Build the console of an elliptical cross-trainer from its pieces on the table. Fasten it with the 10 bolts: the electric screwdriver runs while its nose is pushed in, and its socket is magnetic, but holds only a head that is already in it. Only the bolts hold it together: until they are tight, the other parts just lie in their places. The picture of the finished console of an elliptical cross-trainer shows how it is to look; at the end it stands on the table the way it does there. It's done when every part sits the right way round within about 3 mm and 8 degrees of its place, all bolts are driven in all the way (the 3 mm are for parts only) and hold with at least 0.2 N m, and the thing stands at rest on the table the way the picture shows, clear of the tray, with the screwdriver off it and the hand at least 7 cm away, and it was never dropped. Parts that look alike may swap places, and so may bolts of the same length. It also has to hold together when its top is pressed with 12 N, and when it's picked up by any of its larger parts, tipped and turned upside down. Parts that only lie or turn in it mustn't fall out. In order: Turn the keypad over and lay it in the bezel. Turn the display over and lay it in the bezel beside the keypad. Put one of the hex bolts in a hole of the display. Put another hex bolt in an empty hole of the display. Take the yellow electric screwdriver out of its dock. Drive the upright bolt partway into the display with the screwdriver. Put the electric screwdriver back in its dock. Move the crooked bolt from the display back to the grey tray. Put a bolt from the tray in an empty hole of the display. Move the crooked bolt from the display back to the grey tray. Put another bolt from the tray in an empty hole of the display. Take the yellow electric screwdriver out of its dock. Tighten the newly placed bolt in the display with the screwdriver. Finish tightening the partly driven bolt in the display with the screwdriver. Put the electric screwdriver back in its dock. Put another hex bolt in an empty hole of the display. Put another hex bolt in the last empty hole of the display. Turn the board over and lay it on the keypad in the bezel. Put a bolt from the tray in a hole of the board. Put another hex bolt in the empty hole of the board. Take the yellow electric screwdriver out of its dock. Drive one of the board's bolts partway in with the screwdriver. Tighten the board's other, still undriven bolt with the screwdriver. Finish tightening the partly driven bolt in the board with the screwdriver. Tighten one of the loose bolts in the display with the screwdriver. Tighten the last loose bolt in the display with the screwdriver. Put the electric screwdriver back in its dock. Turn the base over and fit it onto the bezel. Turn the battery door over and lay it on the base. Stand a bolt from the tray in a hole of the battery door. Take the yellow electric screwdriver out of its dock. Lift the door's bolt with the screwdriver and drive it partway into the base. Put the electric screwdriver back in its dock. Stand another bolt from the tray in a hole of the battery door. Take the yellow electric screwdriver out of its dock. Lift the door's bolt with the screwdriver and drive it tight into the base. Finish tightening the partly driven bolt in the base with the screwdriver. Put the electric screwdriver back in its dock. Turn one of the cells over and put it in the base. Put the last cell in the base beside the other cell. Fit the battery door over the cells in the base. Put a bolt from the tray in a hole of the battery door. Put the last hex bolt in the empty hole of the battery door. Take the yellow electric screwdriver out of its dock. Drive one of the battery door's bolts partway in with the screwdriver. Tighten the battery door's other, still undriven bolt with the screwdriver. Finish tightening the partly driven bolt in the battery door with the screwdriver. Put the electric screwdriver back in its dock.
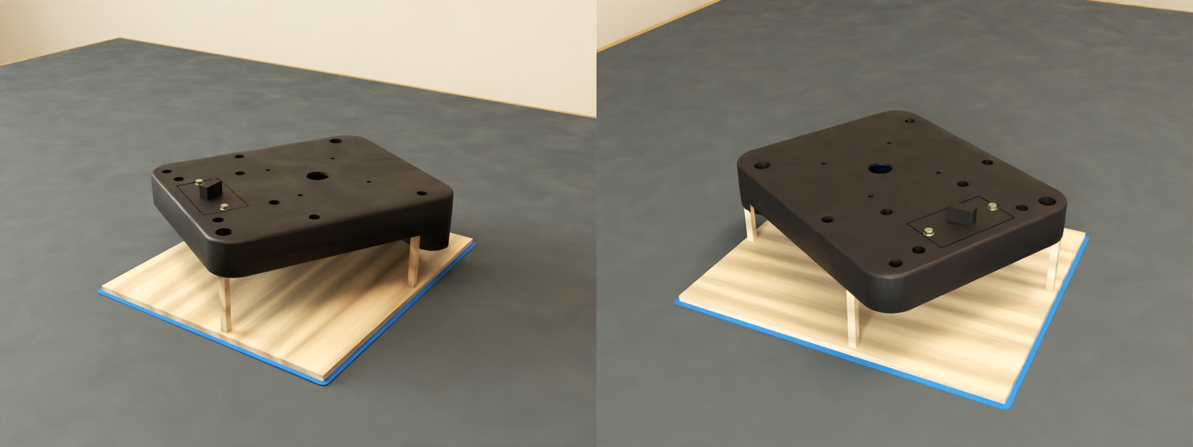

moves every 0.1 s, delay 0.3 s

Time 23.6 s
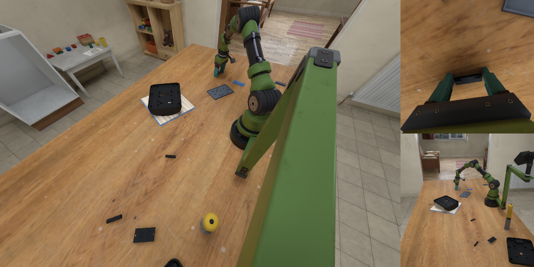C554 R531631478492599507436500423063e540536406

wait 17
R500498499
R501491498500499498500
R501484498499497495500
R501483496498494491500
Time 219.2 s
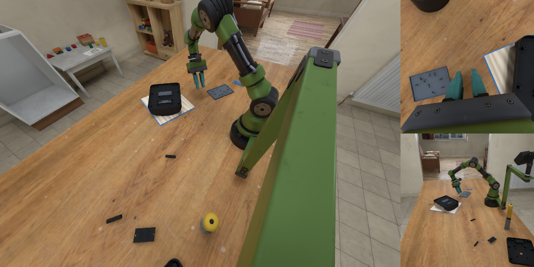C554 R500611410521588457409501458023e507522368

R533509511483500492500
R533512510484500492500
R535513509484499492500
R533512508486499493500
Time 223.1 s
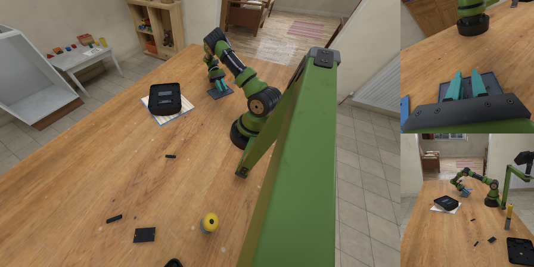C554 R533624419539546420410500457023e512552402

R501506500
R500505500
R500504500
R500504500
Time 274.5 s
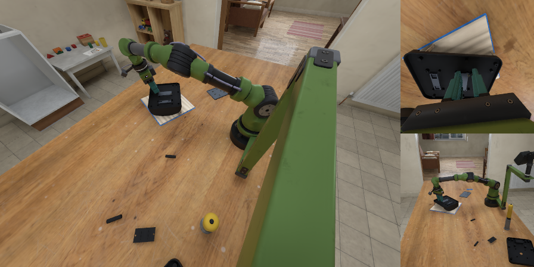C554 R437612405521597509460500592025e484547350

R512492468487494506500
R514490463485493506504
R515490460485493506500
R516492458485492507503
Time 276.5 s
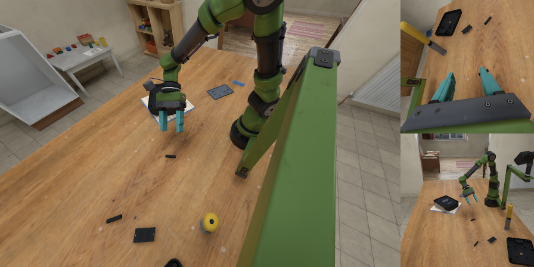C554 R473594318499567426408528526058e527505337

R522498453493488507500e508498500
R522498452494488507500
R522499453495488507500
R522500454495488507496e500500497
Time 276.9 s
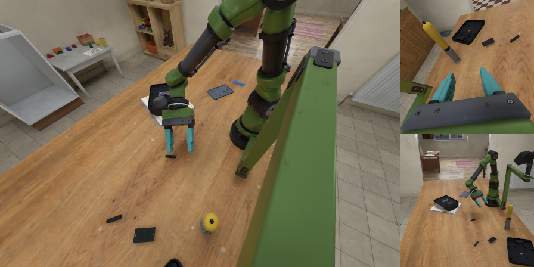C554 R483593297507557418402520506058e532504335

R521501458496489507500
R519502464498490506500
R516501472499492505500e498501497
R511500480499494504500
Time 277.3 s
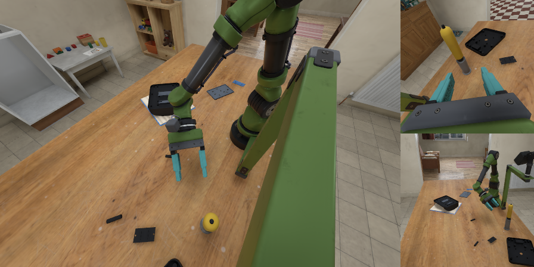C554 R493592276516552416401508486063e533503334

R507499487499496502500
R505499491499497501500
R503500495
R502500497
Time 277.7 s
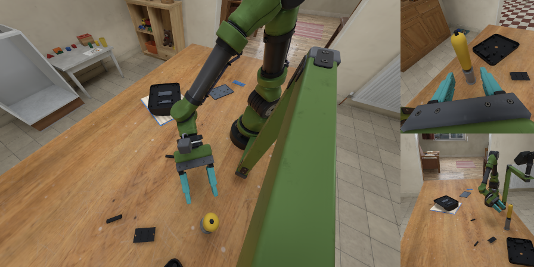C554 R500593265522552418403501475059e533504333

R501500498
hold
hold
hold
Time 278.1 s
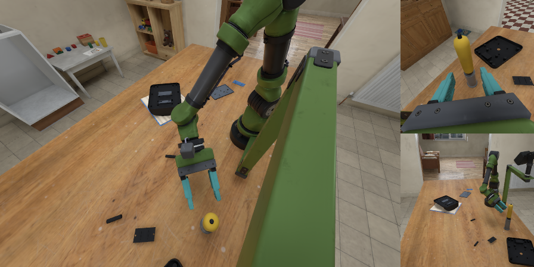C554 R501593263523552418404501473059e533504332

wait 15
R501502497500499501500
R503506490
R504509485500500500500e491503496
R503509483
R503508484e491504497
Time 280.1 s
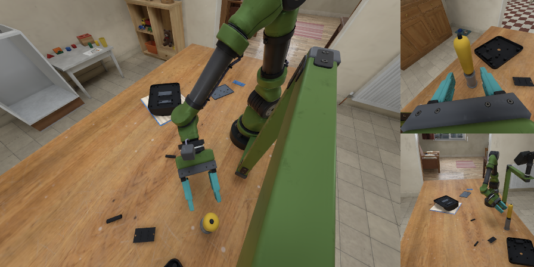C554 R501593262524552418404500472059e533504332

R503506486
R502505490
R503504493501500500500
R501503495
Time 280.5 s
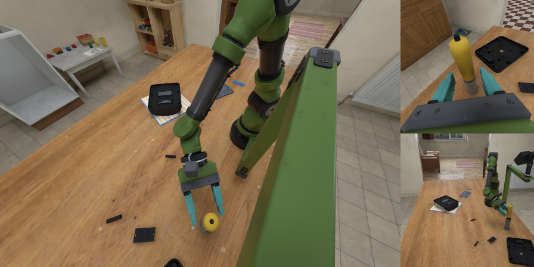C554 R503597254524552418404500472059e528506329

R501502497
hold
R500501500
R500500500500500500460
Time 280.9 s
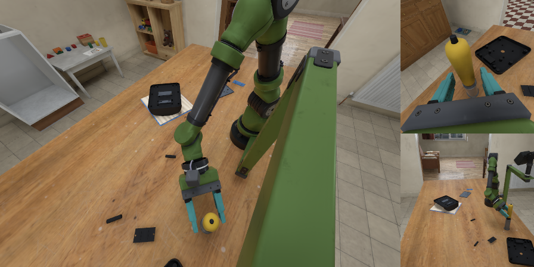C554 R503599251523553418404500473059e527506328

R500500500500500500460
R500500500500500500460
hold
R500500500500500500460
R500500500500500500460
hold
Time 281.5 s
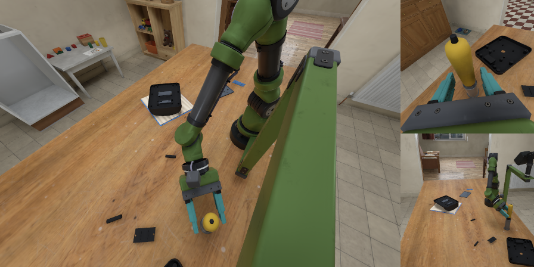C554 R504599251524553418404500473055e527507328

hold
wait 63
R500495500
R499485500
R498471500
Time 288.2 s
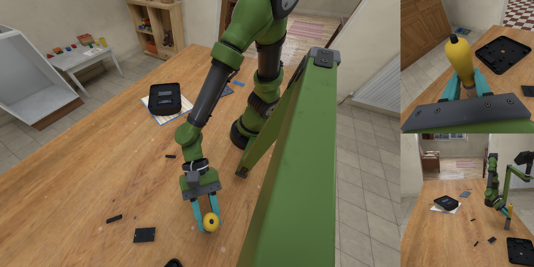C554 R504599251523553418404500473034e527507328

R499459500
R500458500
R501465500
R500474502499501500500
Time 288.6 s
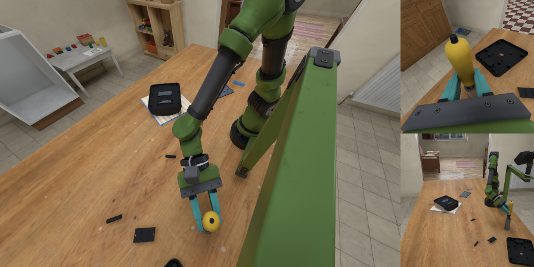C554 R503590251524553418404501473033e531504330

R497482508499503500500
R493489517500505500500
R492495528500507500500
R489498538500510500500
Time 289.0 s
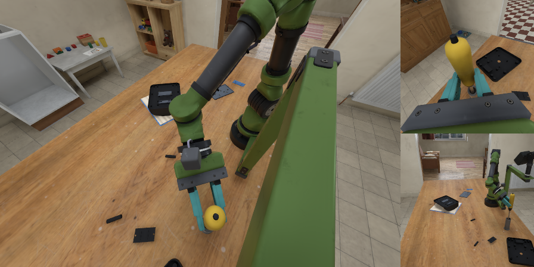C554 R503576253522553418403500475033e543501336

R485498544499512500500
R483498548500514500500
R482499549500514500500
R481500550500514500500
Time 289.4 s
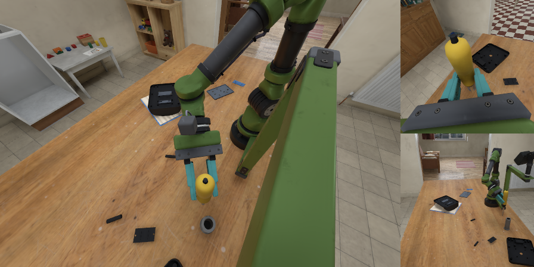C554 R499574266512553416401500486033e550500339

R481500550500514500500
R482500549500513500500
R483500548500513500500
R483499549500514500500
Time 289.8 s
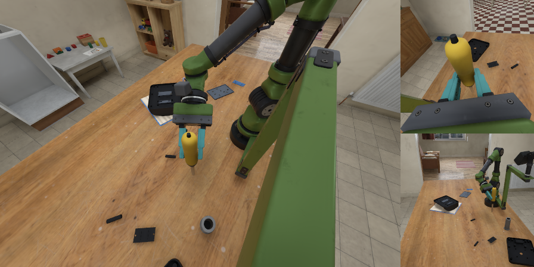C554 R491574288493553415400500508033e558500343

R482498550500514500500
R482498551501514500500
R483499552501514500500
R484499552500514500500
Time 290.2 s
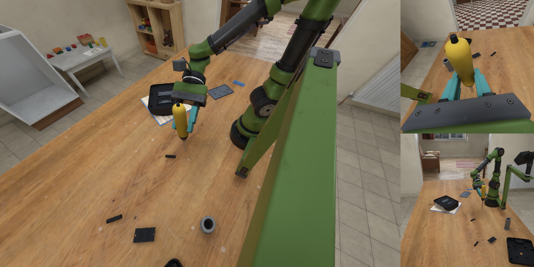C554 R484574309476552418404500528033e560500343

R483500551500514500500
R482501551500514500500
R482502552500514500500
R481502553500514500500
